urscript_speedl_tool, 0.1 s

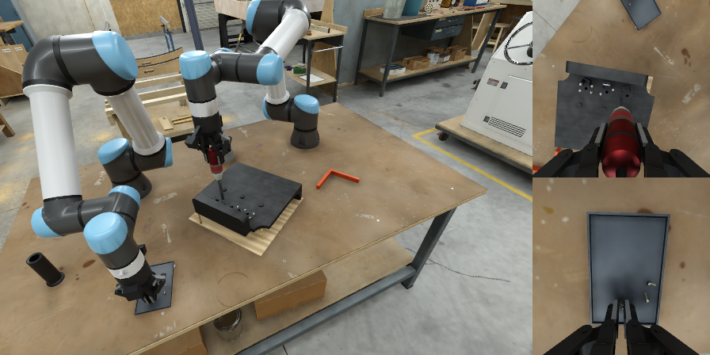R -357 693 364, 0 100 0, 97 0 24, 6. L -184 454 679, -1 100 0, -93 0 38, 37. Camera 724, -3 63 78, 100 5 0

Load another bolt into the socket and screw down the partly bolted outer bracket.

speedl(in_tool([0.000, 0.001, 0.000, 0.00, 0.00, 0.00]), a=5) # right
rq_move(209) # right
speedl(in_tool([-0.005, 0.007, -0.001, 0.00, 0.00, 0.00]), a=5) # left
rq_move(174) # left
